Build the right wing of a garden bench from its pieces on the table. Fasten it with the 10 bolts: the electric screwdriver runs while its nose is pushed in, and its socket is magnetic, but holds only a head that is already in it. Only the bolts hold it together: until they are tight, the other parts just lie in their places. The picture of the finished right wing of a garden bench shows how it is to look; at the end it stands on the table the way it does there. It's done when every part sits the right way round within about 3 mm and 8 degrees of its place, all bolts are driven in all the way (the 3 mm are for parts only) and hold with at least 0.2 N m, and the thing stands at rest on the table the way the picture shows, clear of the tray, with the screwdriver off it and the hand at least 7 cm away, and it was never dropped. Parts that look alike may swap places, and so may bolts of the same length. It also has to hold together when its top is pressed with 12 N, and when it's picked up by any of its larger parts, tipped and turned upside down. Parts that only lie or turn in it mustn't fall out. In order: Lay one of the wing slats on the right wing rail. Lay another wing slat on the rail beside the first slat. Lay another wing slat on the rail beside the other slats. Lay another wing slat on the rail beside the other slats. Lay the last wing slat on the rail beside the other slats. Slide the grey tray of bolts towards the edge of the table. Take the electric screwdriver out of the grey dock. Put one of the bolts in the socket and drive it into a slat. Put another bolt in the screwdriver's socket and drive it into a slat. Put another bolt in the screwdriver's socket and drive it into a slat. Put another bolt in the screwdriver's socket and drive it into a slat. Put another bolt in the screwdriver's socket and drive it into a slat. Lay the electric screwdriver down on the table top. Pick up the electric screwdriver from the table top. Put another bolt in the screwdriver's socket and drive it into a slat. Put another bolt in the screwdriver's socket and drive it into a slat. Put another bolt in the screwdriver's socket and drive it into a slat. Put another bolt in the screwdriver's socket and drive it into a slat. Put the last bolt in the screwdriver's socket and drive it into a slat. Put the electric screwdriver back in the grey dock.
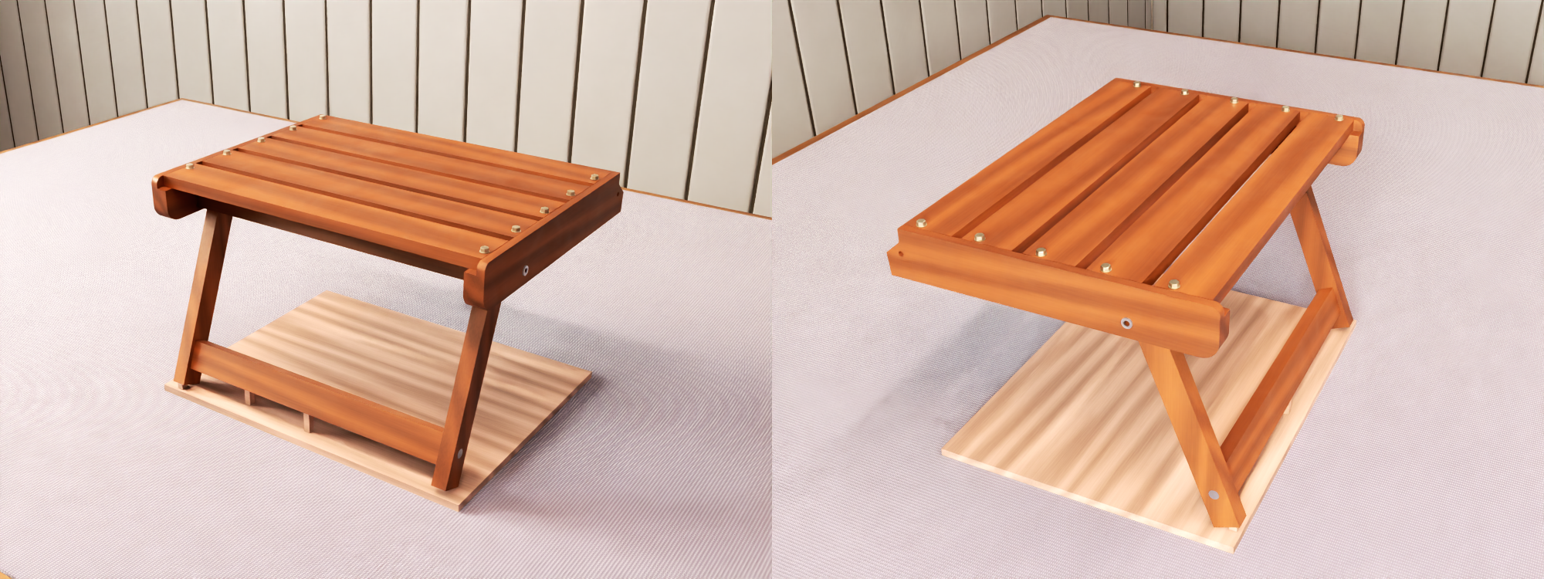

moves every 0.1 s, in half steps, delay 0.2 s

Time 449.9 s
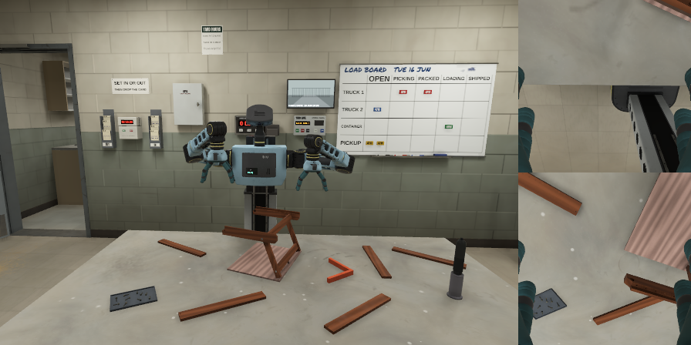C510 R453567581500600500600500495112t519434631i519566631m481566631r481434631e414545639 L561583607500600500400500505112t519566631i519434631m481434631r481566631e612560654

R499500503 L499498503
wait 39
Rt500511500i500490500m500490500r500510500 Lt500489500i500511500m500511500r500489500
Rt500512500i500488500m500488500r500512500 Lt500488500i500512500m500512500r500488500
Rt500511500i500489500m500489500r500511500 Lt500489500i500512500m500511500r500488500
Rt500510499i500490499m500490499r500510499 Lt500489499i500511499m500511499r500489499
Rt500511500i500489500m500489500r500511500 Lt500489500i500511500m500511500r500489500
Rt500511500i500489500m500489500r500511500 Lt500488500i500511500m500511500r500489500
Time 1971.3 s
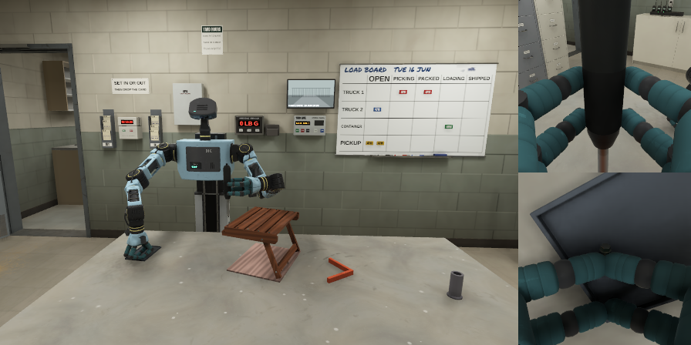C510 R366656566501600500559500581000t519495609i519506609m481506609r481494606e341581636 L468568543412500453453500588021t519519630i519482630m481481630r481519630e506592641

Ri500496498 Li499534481m499535480r499464478
Rm500496498 Li499534481m499535480r499464478
Li499534481m499535481r499464478
Li499534481m499535481r499464478
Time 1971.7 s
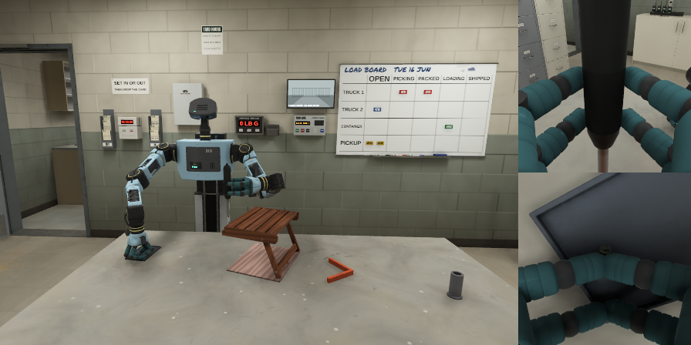C510 R366657567501600500559500581000t519495608i519505607m481506608r481495605e342581636 L468568543412500453453500588021t519519630i519482630m481481630r481519630e506592641

Li499534481m499535480r499464478
R498510505t500502499 Li499534481m499535480r499464478
Li499534481m499535480r499464478
R498508505 Li499534481m499535480r499464478
R498504505i500498500 Li499534481m499535480r499464478
R498502505 Li499534481m499535480r499464478
R498500505 Li499534481m499535480r499464478
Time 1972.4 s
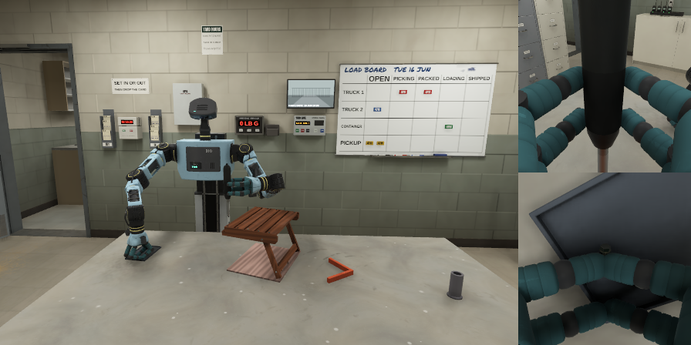C510 R366657567501600500558500581000t519495608i519505607m481506608r481495605e342581636 L468568543412500453453500588021t519519630i519481630m481481630r481519630e506592641

R498496505 Li499534481m499535480r499464478
R497492503i500497499 Li499534481m499535480r499464478
R497488503i500496498m500495497r500502500 Li499534481m499535480r499464478
R499486503t500503498i500496497m500495496r500503499 Li499534481m499535480r499464478
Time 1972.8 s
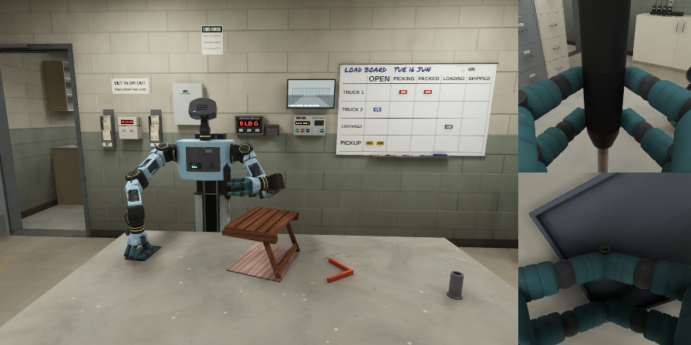C510 R366656567501600500558499581000t519495608i519505608m481506609r481494606e341581636 L468569542412500453453500588021t519519630i519481630m481481630r481519630e506592641

R499488503i500495497m500494496 Li499534481m499535480r499464478
Rt500504497i500495496m500493495r500504498 Li499534481m499535480r499464478
Ri500494495m500493494r500505497 Li499534481m499535480r499464478
Ri500494496 Li499534481m499535480r499464478
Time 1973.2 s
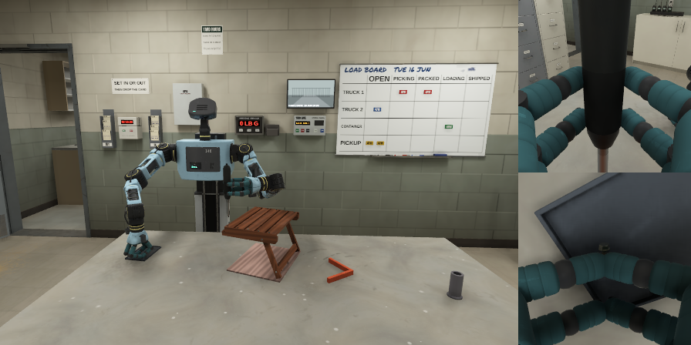C510 R366655567500600500559500581000t519495608i519505608m481506609r481494607e340580636 L468568543412500453453500588021t519519630i519481630m481481630r481519630e506592641

Li499534481m499535480r499464478
Li499534481m499535480r499464478
Li499534481m499535480r499464478
Li499534481m499535480r499464478
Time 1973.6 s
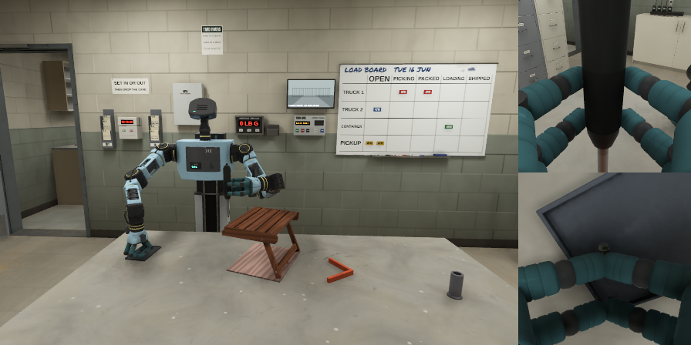C510 R366654567500600500558499581000t519495608i519504608m481505609r481494606e340580636 L468569543412500453453500588021t519519630i519481630m481481630r481519630e506592641

Li499534481m499535480r499464478
Li499534481m499535480r499464478
Li499534481m499535480r499464478
Li499534481m499535480r499464478
Li499534481m499535480r499464478
Li499534481m499535480r499464478
Li499534481m499535480r499464478
Li499534481m499535480r499464478
Li499534481m499535480r499464478
Li499534481m499535480r499464478
Li499534481m499535480r499464478
Li499534481m499535480r499464478
Li499534481m499535480r499464478
Li499534481m499535480r499464478
Li499534481m499535480r499464478
Li499534481m499535480r499464478
Li499534481m499535480r499464478
Li499534481m499535480r499464478
Li499534481m499535480r499464478
Li499534481m499535480r499464478
Li499534481m499535480r499464478
Li499534481m499535480r499464478
Li499534481m499535480r499464478
Li499534481m499535480r499464478
Li499534481m499535480r499464478
Li499534481m499535480r499464478
Li499534481m499535480r499464478
Li499534481m499535480r499464478
Li499534481m499535480r499464478
Li499534481m499535480r499464478
Li499534481m499535480r499464478
R500496504 Li499534481m499535480r499464478
R500492504 Li499534481m499535480r499464478
R499486503 Li499534481m499535480r499464478
R499476503 Li499534481m499535480r499464478
R500466504500504500500 Li499534481m499535480r499464478
R499462507500510500500 Li499534481m499535480r499464478
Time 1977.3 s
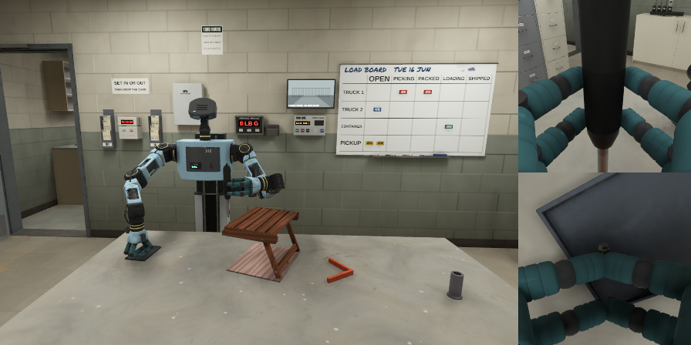C510 R366653567500600500558500581000t519495608i519504608m481505609r481494606e339579636 L468569543412500453453500588021t519519630i519481630m481481630r481519630e506592641

R498464510500516500500 Li499534481m499535480r499464478
R498472512500524500500 Li499534481m499535480r499464478
R499482513500532500500e487492501 Li499534481m499535480r499464478
R500490515500540500500 Li499534481m499535480r499464478
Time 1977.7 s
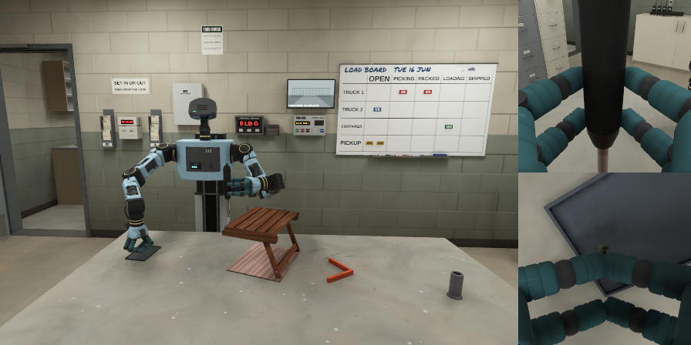C510 R366647567500600500563500577000t519495608i519504608m481505609r481494606e336578637 L468569543412500453453500588021t519519630i519481630m481481630r481519630e506592641

R501494517500544500500 Li499534481m499536480r499464478
R501496519500546500500 Li499534480m499536479r499464478
R501496519502546499500 Li499534480m499536479r499464478
R500494520502546499500 Li499534481r499464478
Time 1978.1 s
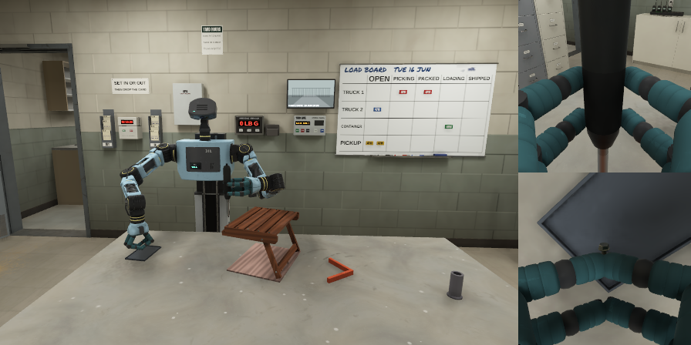C510 R366646570500600500580500560000t519495608i519504608m481505609r481494606e333578638 L468569542412500453453500588021t519519630i519481630m481481630r481519630e506592641

R500494520500544500500 Li499534481m499535480r499464478
R501496519500544500500 Li499534481r499464478
R501496519500546500500 Li499534480m499535479r499464478
R501496519499546498500 Li499534480m499536479r499464478
